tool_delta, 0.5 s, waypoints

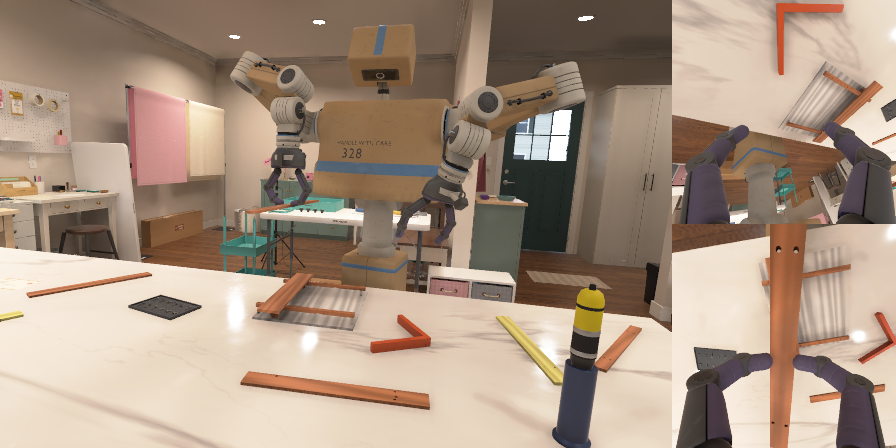R -118 122 1016, 1 100 1, 91 0 -40, 20, tips 0 -20 130, 0 17 131. L 203 164 914, -29 91 28, -92 -19 -34, 88, tips 0 55 146, 0 -49 147. Base. Camera 378, 1 16 99, 100 -4 0

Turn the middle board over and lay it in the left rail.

R500500500500500500485t500513493i500479488 L477558506486459427464t500485494i500523484 B500500500
